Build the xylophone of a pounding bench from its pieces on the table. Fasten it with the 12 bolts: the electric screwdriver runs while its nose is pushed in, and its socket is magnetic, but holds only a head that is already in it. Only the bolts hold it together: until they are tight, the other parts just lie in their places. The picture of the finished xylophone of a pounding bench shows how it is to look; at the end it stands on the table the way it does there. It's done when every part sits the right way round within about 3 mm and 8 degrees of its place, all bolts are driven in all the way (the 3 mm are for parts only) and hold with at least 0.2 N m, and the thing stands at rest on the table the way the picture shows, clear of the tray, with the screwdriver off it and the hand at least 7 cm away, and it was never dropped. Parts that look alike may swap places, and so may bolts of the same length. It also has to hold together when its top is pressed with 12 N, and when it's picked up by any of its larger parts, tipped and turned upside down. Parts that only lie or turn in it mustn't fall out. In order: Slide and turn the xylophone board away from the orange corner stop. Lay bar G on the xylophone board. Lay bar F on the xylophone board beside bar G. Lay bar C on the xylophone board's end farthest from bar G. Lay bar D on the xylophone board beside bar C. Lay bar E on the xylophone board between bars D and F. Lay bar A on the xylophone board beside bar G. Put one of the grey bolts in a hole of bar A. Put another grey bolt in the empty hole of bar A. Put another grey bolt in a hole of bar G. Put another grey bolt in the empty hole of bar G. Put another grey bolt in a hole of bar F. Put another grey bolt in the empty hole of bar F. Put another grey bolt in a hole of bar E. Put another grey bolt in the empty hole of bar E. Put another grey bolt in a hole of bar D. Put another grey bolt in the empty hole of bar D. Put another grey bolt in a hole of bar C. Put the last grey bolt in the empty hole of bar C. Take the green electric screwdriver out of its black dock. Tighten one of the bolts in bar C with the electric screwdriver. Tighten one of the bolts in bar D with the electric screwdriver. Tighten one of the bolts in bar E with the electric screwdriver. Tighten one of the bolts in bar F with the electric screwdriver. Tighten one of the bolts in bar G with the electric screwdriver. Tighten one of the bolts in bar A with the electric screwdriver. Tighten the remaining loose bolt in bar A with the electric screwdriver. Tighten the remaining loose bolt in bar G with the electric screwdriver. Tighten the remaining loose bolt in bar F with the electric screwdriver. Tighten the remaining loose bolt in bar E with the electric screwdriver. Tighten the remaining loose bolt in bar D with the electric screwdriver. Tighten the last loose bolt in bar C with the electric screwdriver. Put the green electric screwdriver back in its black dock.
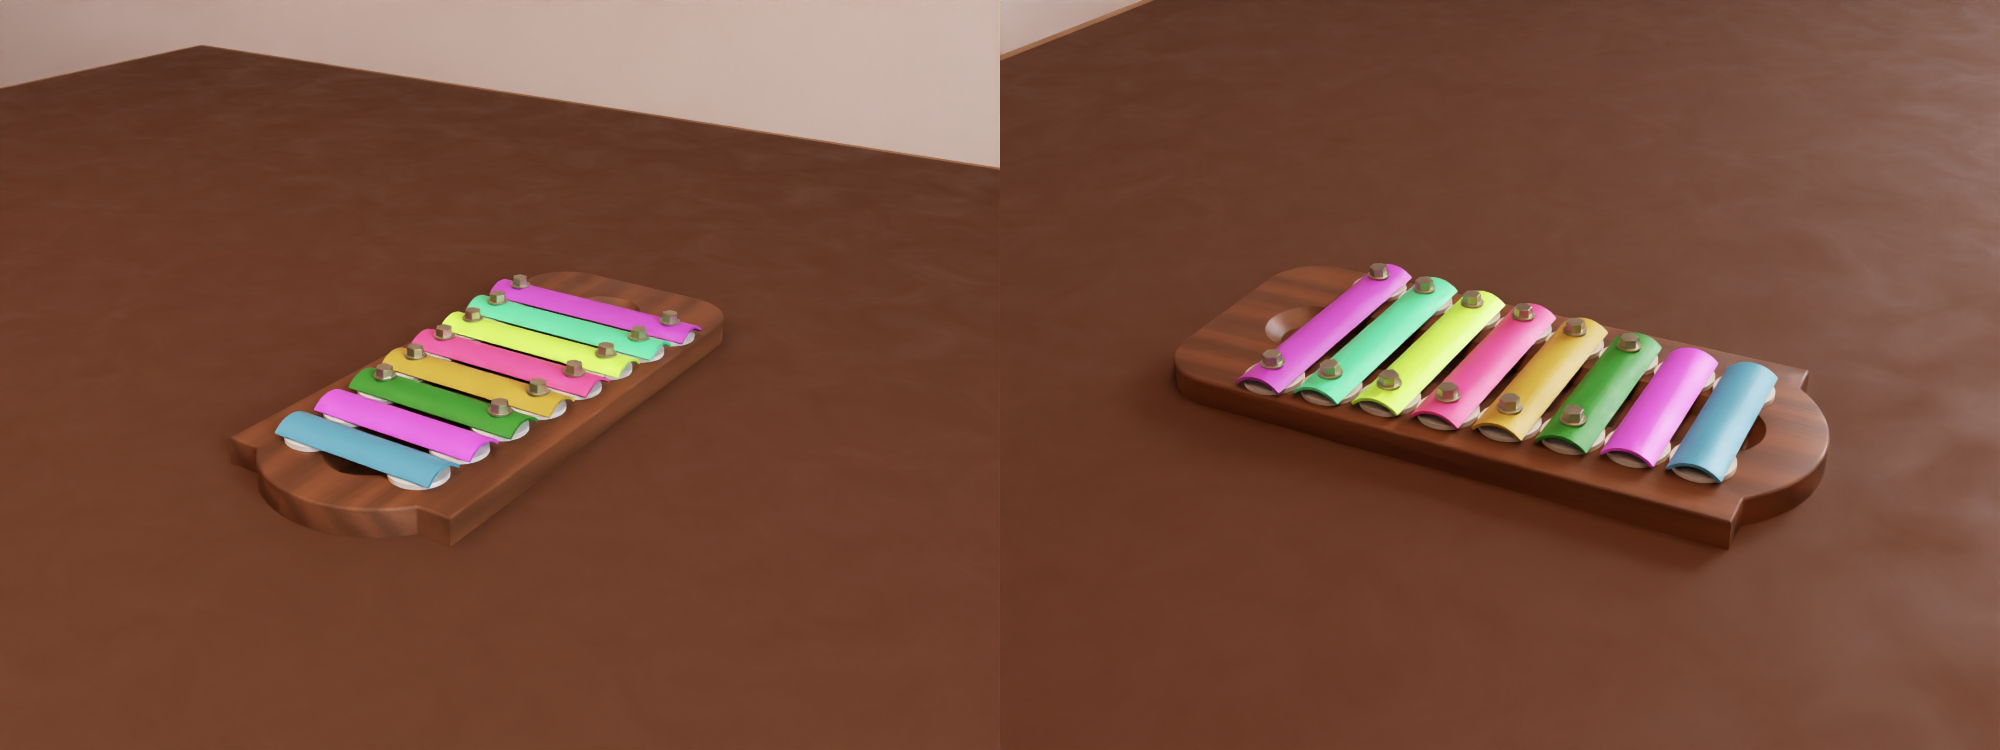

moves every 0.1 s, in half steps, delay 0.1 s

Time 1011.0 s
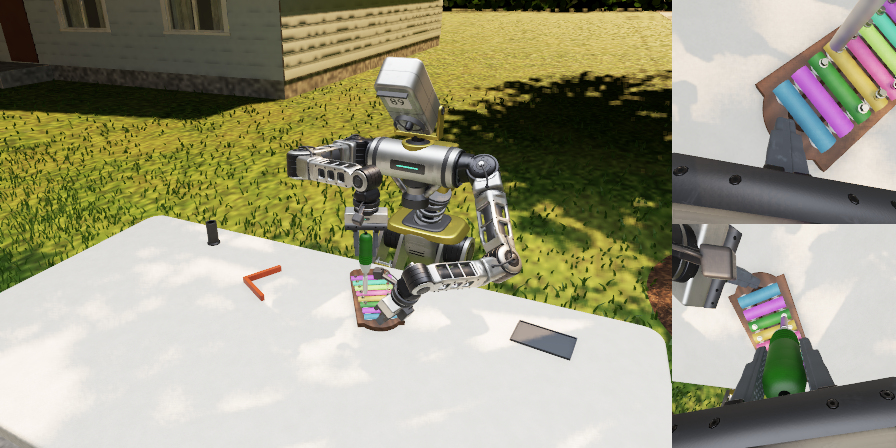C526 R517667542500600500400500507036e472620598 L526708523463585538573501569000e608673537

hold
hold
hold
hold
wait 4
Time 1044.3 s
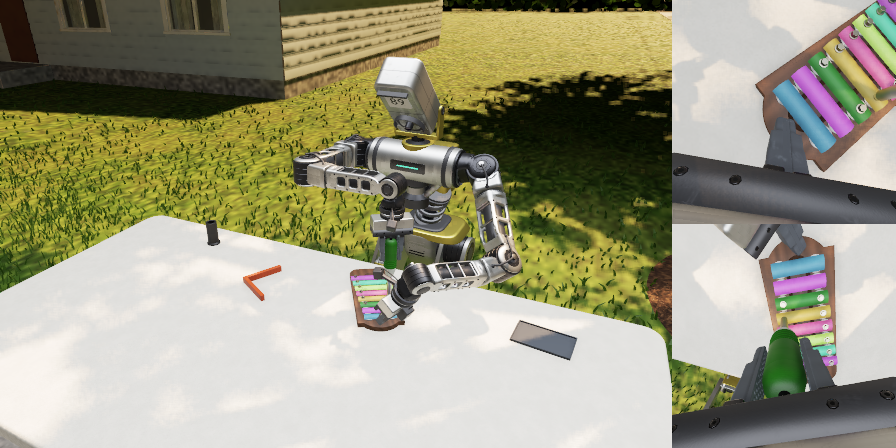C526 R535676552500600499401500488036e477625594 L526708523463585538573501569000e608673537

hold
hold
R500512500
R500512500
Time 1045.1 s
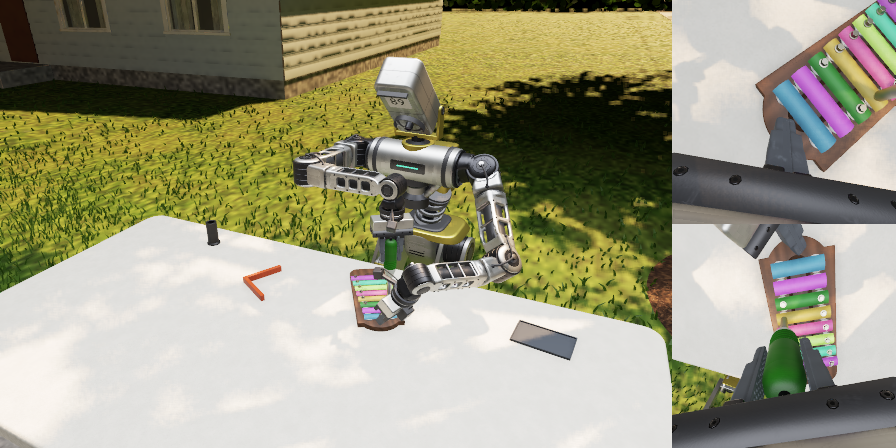C526 R535676552500600499401500488036e477625594 L526708523463585538573501569000e608673537

hold
hold
hold
hold
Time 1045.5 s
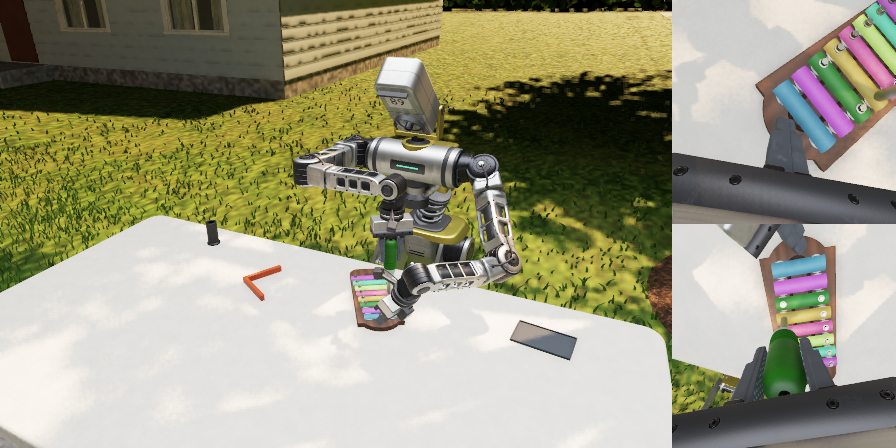C526 R535676552500600499401500487036e477625595 L526708523463585538573501569000e608673537

hold
hold
hold
hold
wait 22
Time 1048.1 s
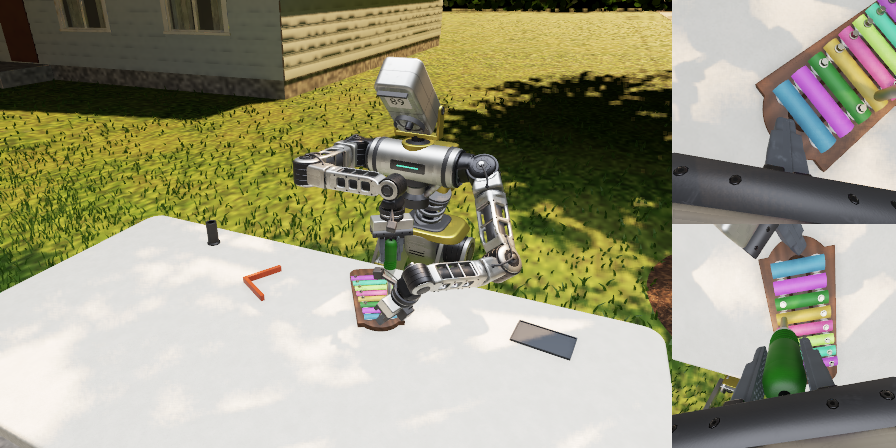C526 R535676552500600499401500488036e477625595 L526708523463585538573501569000e608673537

hold
hold
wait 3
R500508500
R499500498
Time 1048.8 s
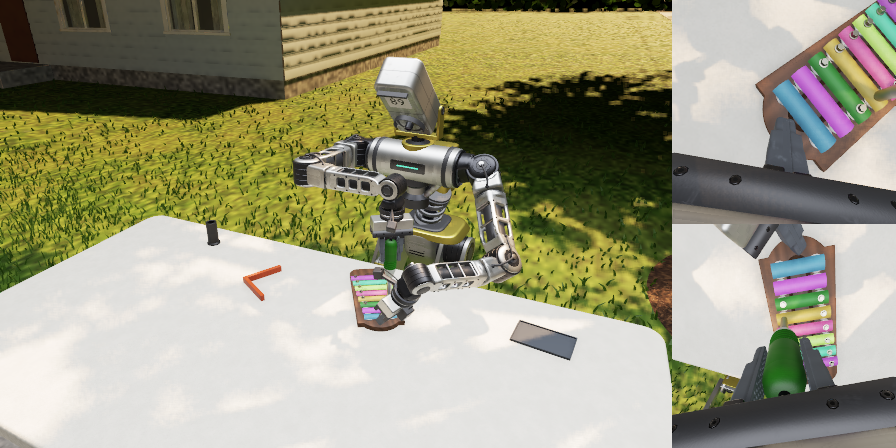C526 R535676552500600499401500488036e477625595 L526708523463585538573501569000e608673537

R499490498
R501480497
R501466497
R501460497
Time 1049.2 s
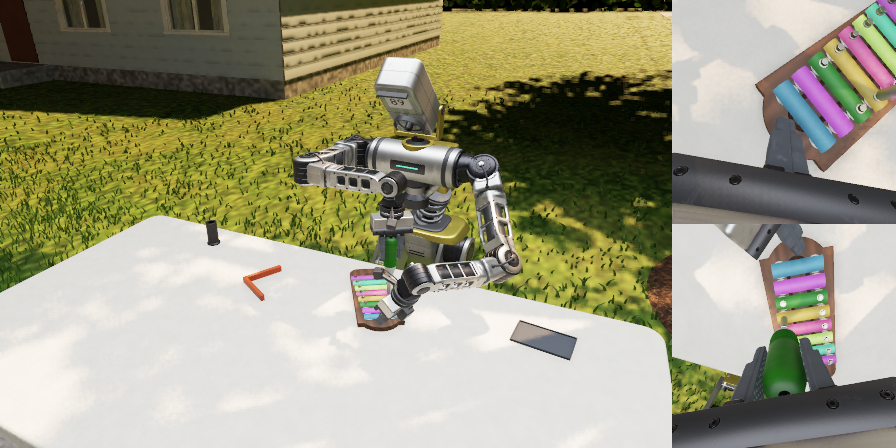C526 R535672551500600499401500488036e478623594 L526708523463585538573501569000e608673537

R502466499
R502476499
R500486500
R500492500
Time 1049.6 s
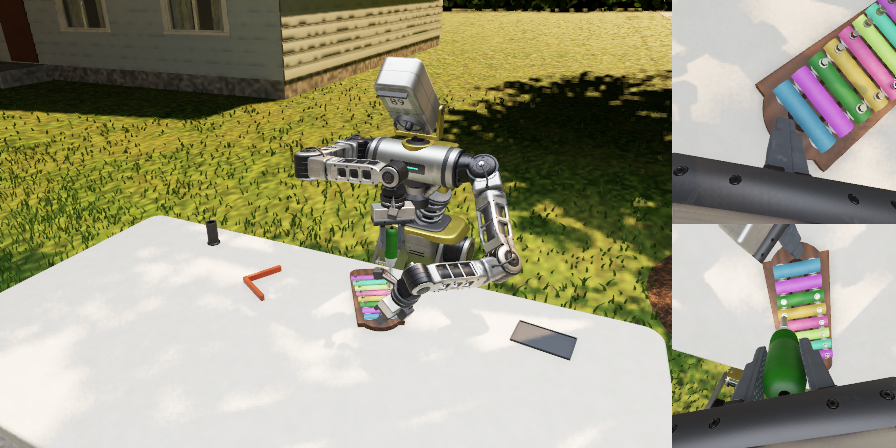C526 R535667551500600499401500488036e478620594 L526708523463585538573501569000e608673537

R499496498
hold
hold
R500500500
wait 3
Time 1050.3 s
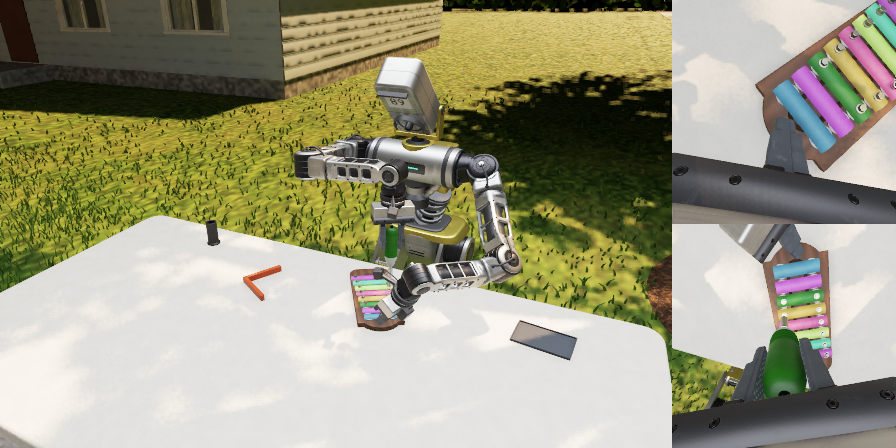C526 R535667551500600499401500488036e478620594 L526708523463585538573501569000e608673537

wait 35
R499500503
R498502508
R500506519
R504510528
R504510528497500499500
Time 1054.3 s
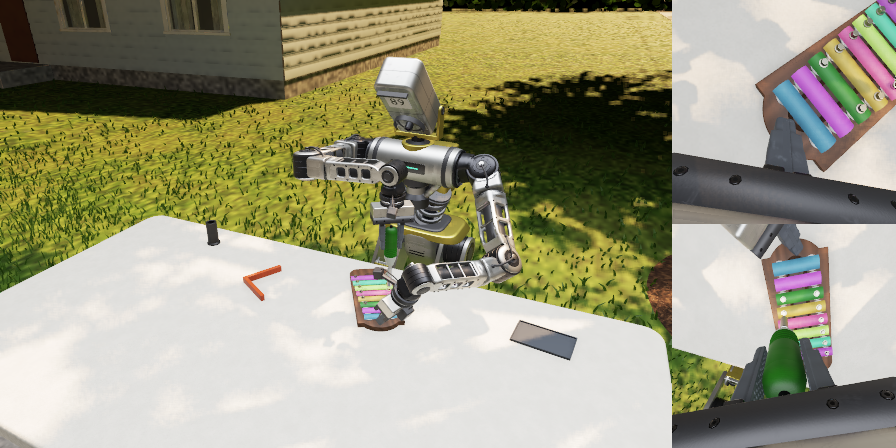C526 R536668554500600499401500488036e476621596 L526708523463585538573501569000e608673537

R500508519
R499504510
hold
hold
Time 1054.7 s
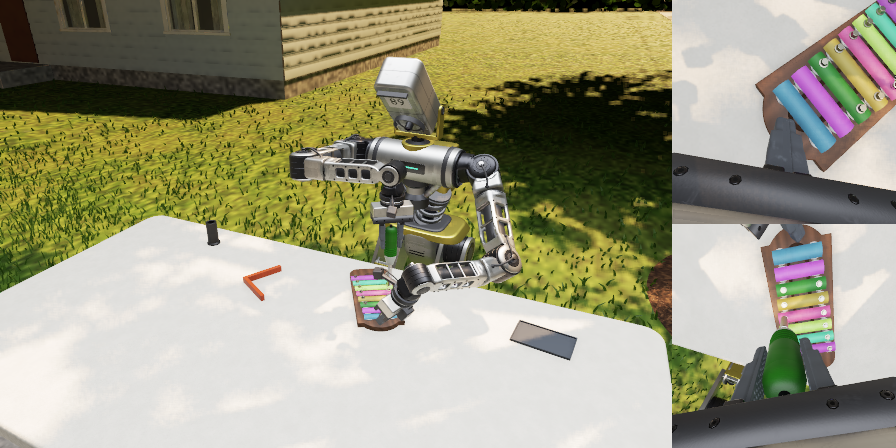C526 R536670558500600498401500488036e475621597 L526708523463585538573501569000e608673537

hold
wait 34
R499504503
R499510506
R498512504
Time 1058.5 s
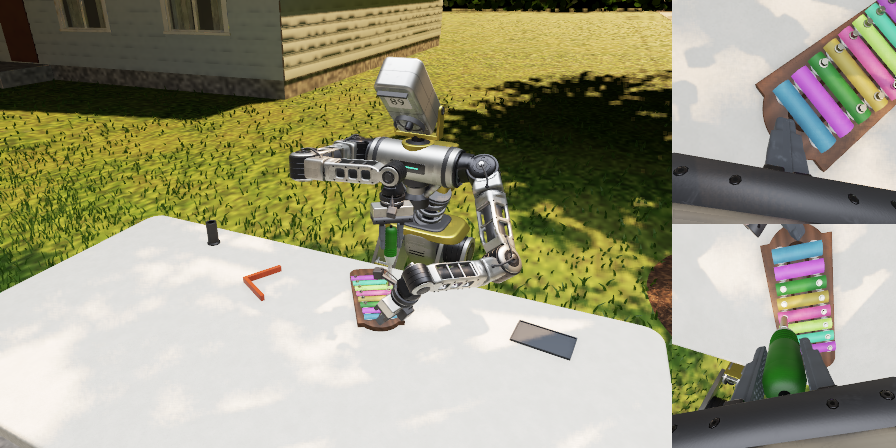C526 R536671559500600498401500488036e474622597 L526708523463585538573501569000e608673537

R497510499
R497506499
R498504501
R501502502
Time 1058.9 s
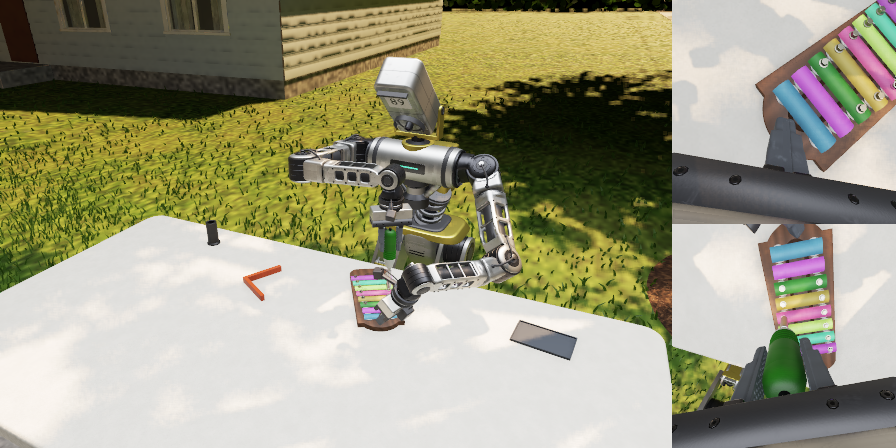C526 R535673559500600498401500488036e474623597 L526708523463585538573501569000e608673537

R502502499
R502502499
R502502499
R501502497
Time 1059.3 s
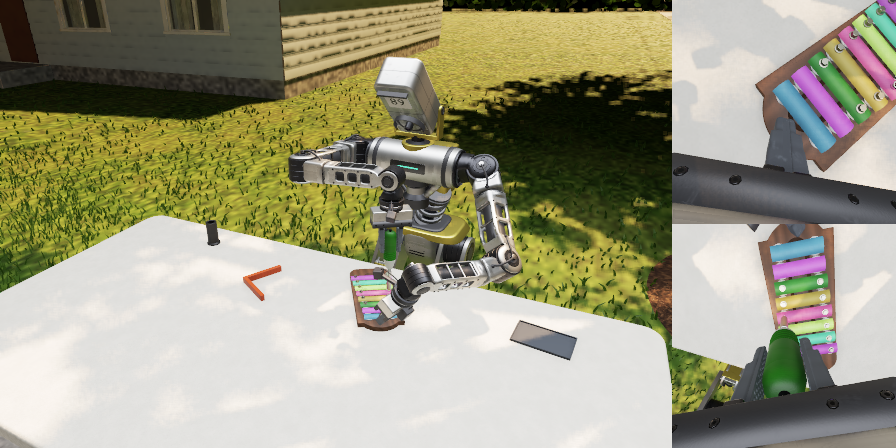C526 R536673559500600498401500488036e474623597 L526708523463585538573501569000e608673537

R501504497
R499504498
R499504503
R498504504
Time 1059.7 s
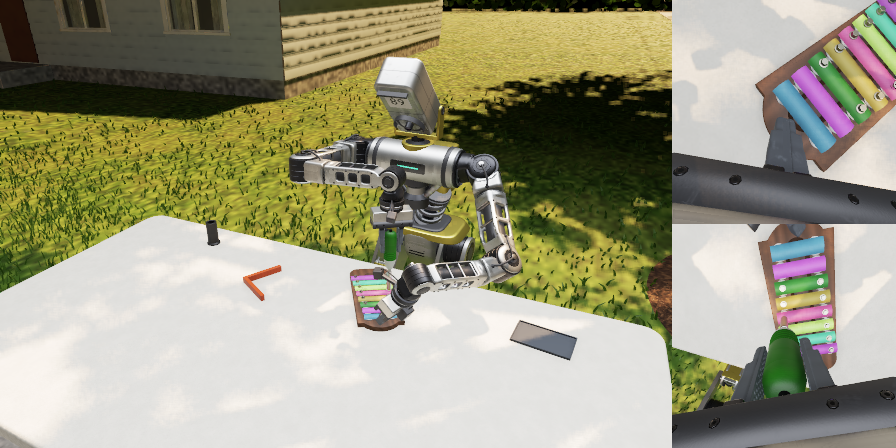C526 R536673559500600498401500488036e474623597 L526708523463585538573501569000e608673537

hold
hold
hold
hold
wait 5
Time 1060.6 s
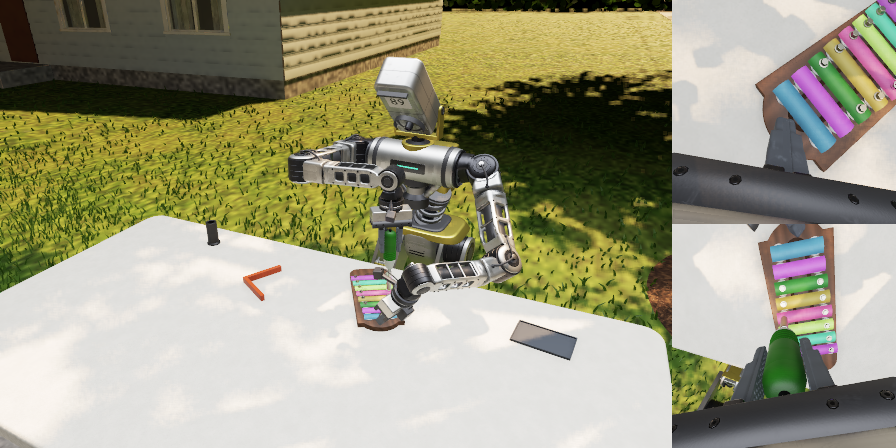C526 R536673559501600497401500488036e473623597 L526708523463585538573501569000e608673537

hold
hold
hold
hold
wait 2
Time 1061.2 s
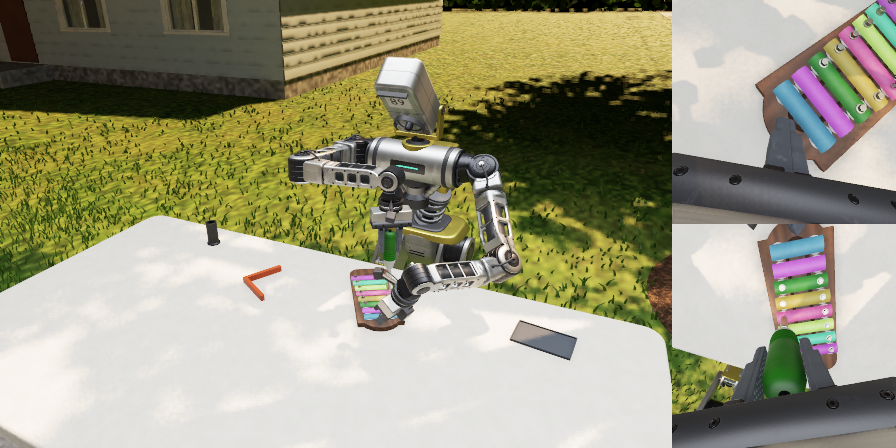C526 R535674559500600498401500488036e473624597 L526708523463585538573501569000e608673537

hold
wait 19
R500488500
R500478500503498501500
R502476499503490501500
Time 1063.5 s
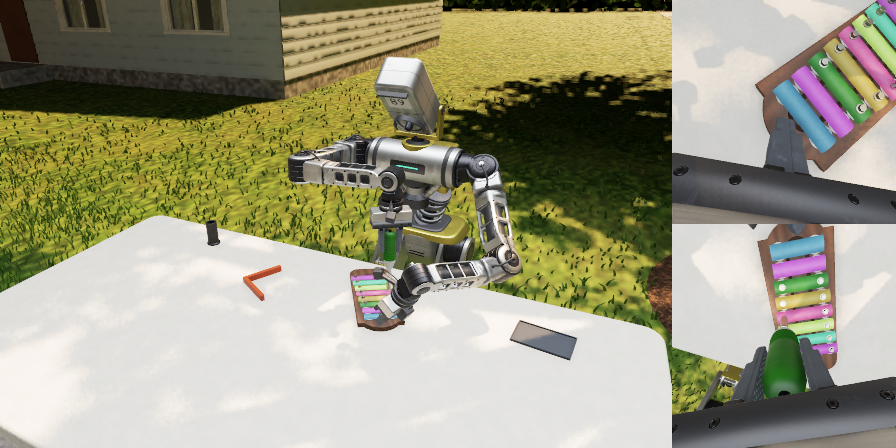C526 R535673559500600498401500488036e474622597 L526708523463585538573501569000e608673537

R502480499501480502500
R502488496500460500500
R501494494502446499500
R501498494503454501500
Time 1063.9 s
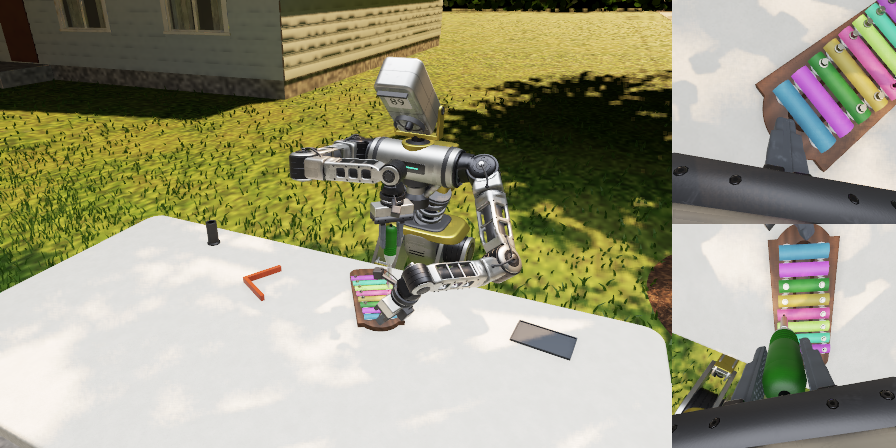C526 R536669559500600499406500465036e475622596 L526708523463585538573501569000e608673537

R500498496501472502500
R499500498500488500500
hold
hold
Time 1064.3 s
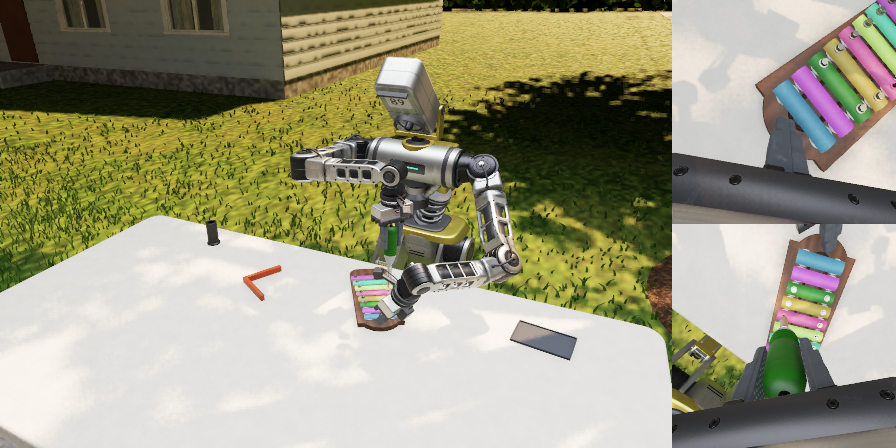C526 R536669558500600500414500449036e475622596 L526708523463585538573501569000e608673537

hold
hold
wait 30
R502508499
R502516499
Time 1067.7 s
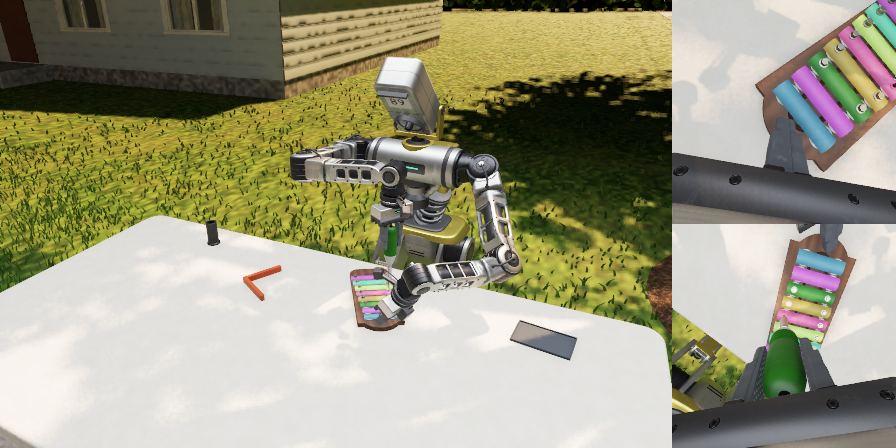C526 R536670558500600500414500449036e475622596 L526708523463585538573501569000e608673537

R500514500
R497510499
hold
R499506498
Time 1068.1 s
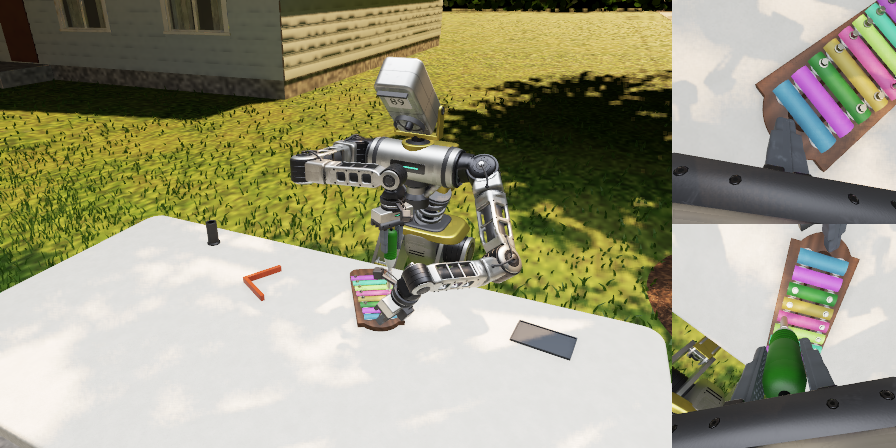C526 R536672558500600500414500449036e475624596 L526708523463585538573501569000e608673537

R499508498
hold
R497508499
R497510499
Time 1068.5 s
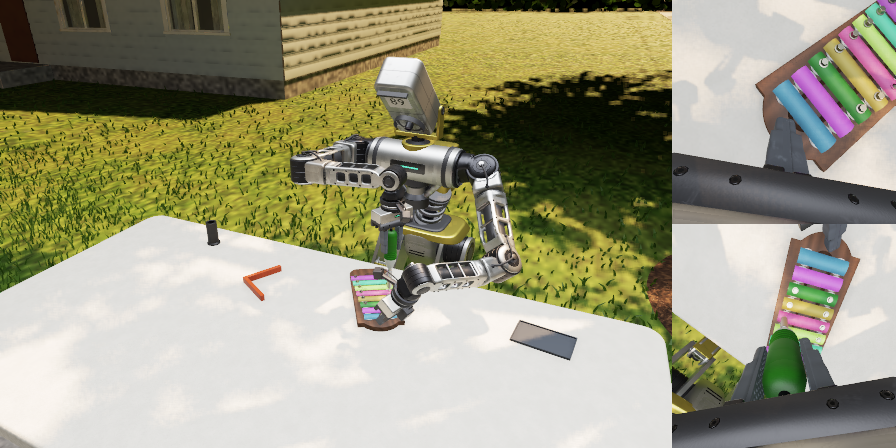C526 R536672558501600500414500449036e475624596 L526708523463585538573501569000e608673537

hold
R498508501
R498508504
R496508505
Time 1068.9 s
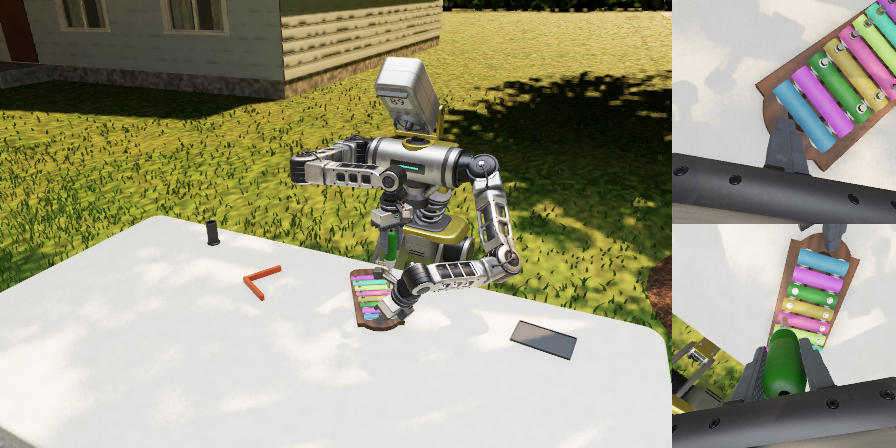C526 R536673558501600499414500449036e475624596 L526708523463585538573501569000e608673537

hold
hold
hold
hold
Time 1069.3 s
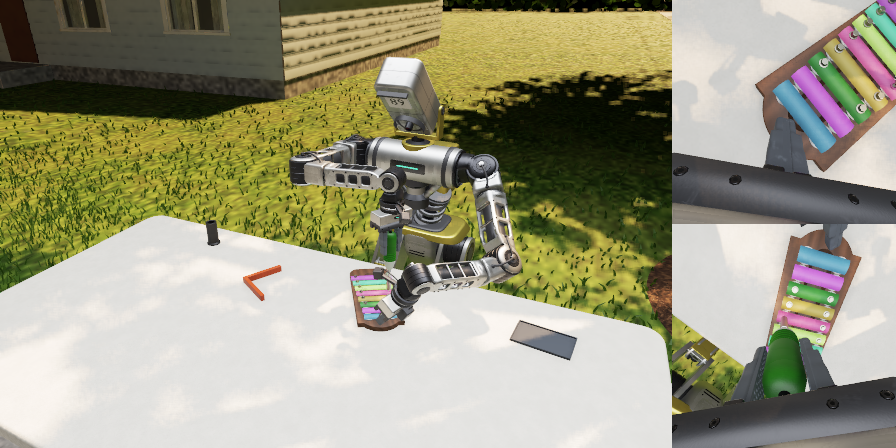C526 R536674559500600500414500449036e474624596 L526708523463585538573501569000e608673537

hold
hold
hold
hold
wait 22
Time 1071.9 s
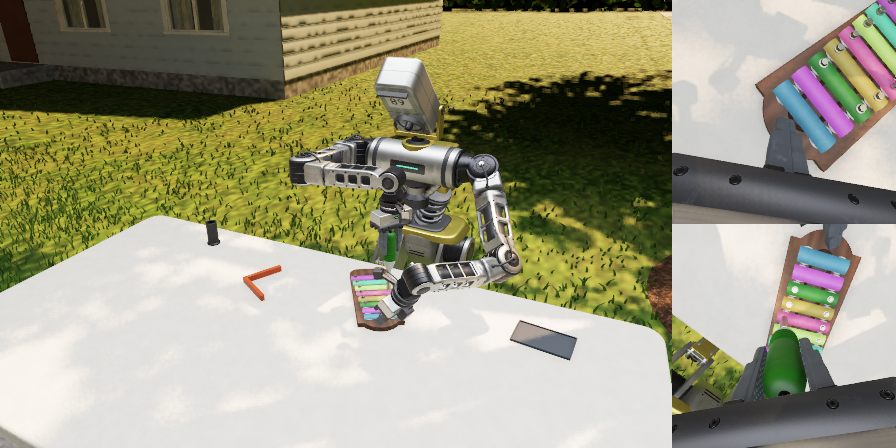C526 R536674559500600500414500449036e474624596 L526708523463585538573501569000e608673537

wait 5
R498498501
R498500501
R498502501
hold
R498504501
R498506501
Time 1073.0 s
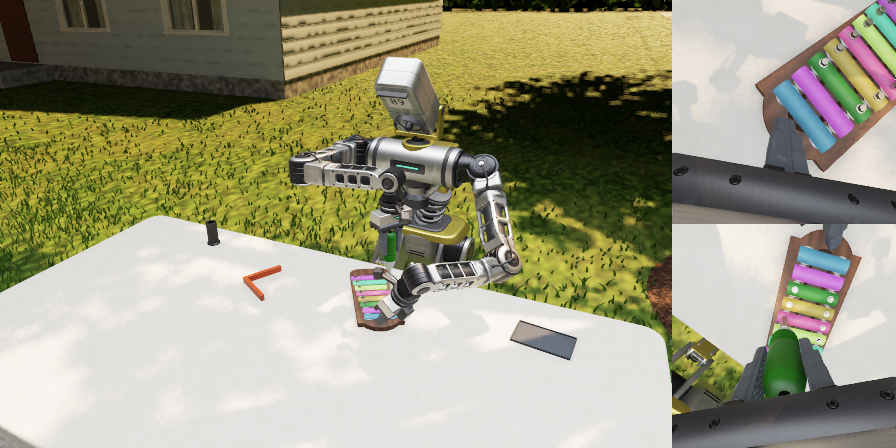C526 R536674559501600499414500449036e474625597 L526708523463585538573501569000e608673537

R498508501
R500510500
R500512500
R500512500
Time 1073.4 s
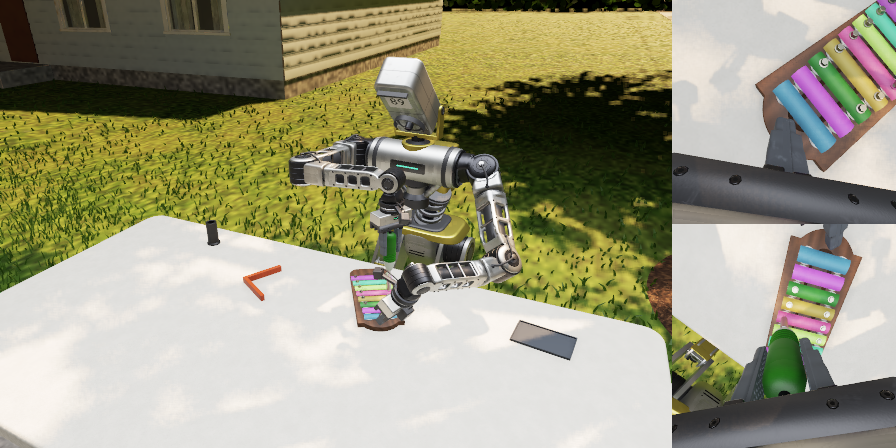C526 R536675559500600499414500449036e474625596 L526708523463585538573501569000e608673537

R500514500
R498514501
R497514499
R497516499
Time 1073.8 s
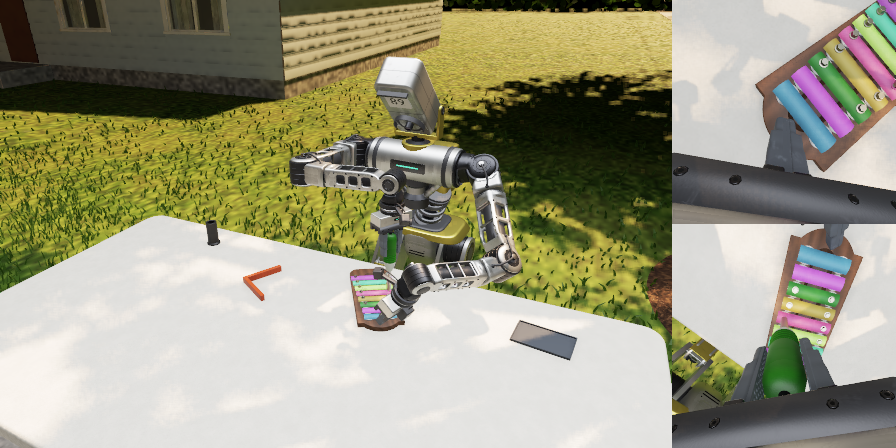C526 R536675559500600499414500449036e474625596 L526708523463585538573501569000e608673537

hold
hold
R497516499
hold
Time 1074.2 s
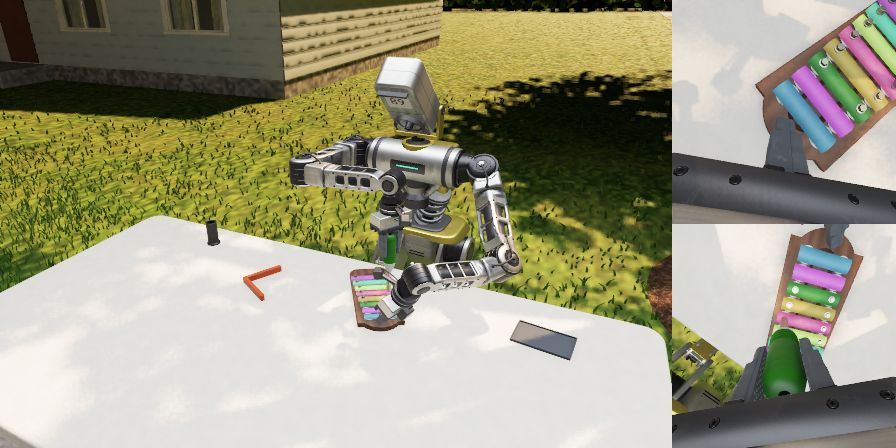C526 R536676559500600500414500449036e474625596 L526708523463585538573501569000e608673537

R498516501
hold
R500518500
R499518498
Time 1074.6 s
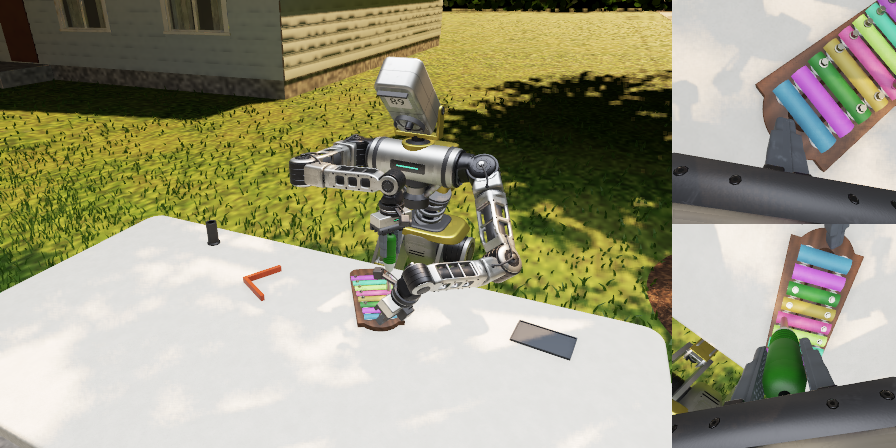C526 R536676559500600499414500449036e474626596 L526708523463585538573501569000e608673537

hold
hold
hold
hold
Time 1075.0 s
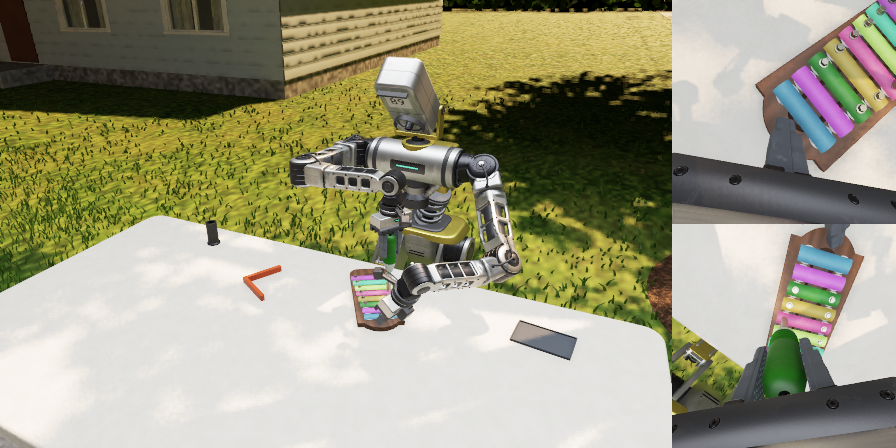C526 R536676559500600500414500449036e474626596 L526708523463585538573501569000e608673537

hold
hold
hold
hold
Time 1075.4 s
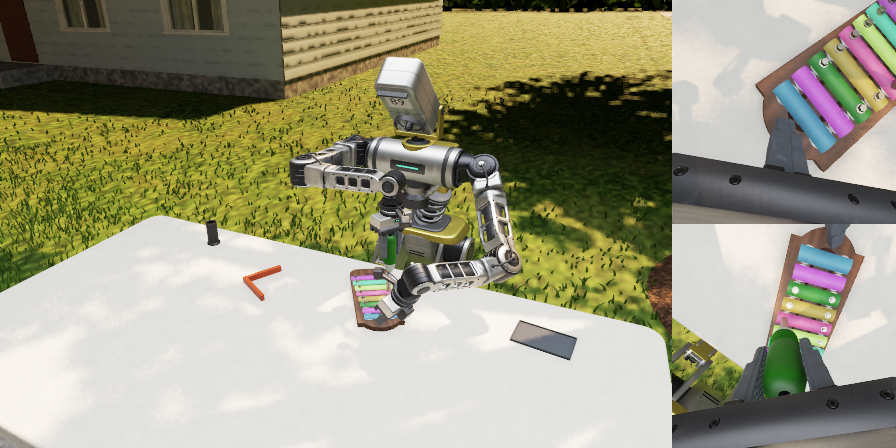C526 R536676559500600500414500449036e474626596 L526708523463585538573501569000e608673537

hold
hold
hold
hold
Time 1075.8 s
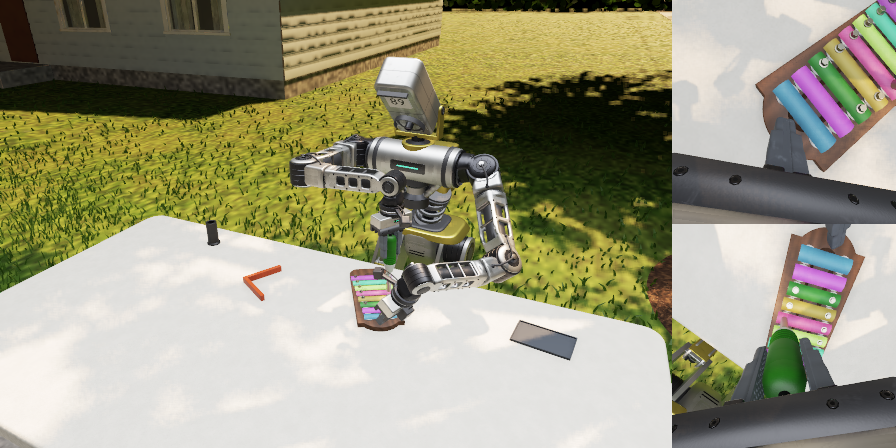C526 R536677559500600500414500449036e474626596 L526708523463585538573501569000e608673537

hold
hold
hold
hold
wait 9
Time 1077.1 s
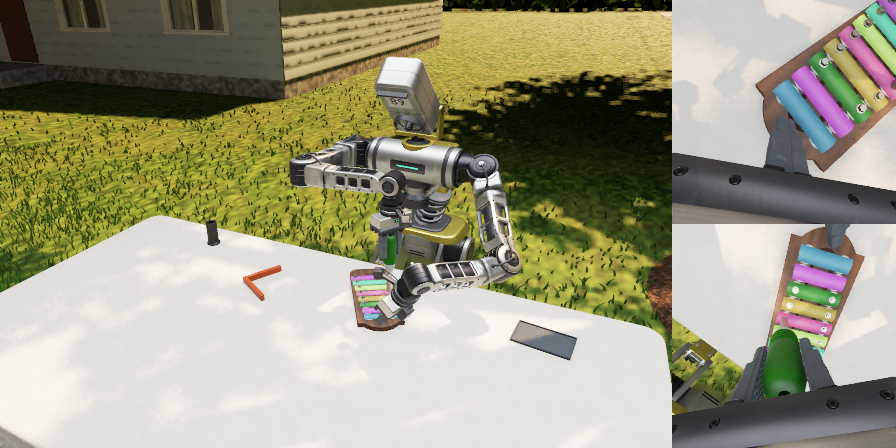C526 R536677559500600500414500449036e474626596 L526708523463585538573501569000e608673537

hold
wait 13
R498510501
R500504500
R500492500
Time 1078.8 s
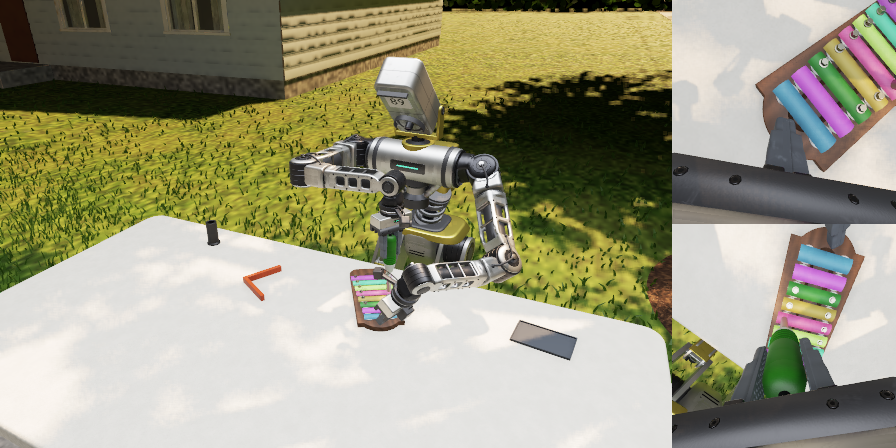C526 R536676559500600500414500449036e474626596 L526708523463585538573501569000e608673537

R500478500
R500468500
R500460500
R501466497
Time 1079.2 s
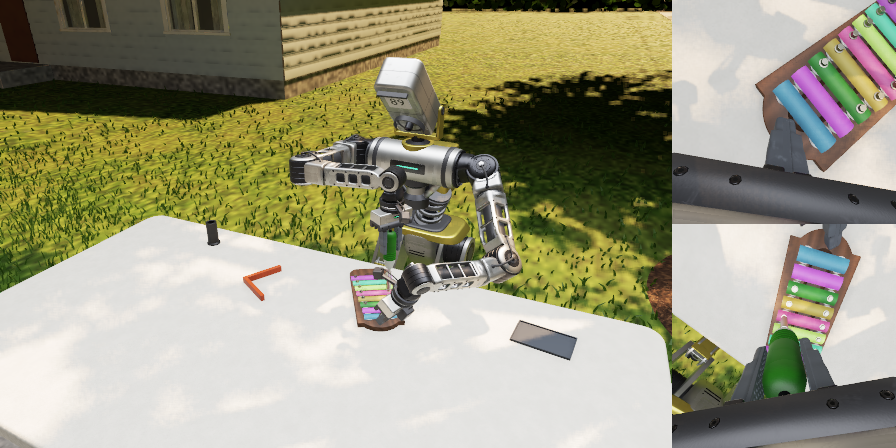C526 R536671559500600500414500449036e475622596 L526708523463585538573501569000e608673537

R501476497
R502484499
hold
hold
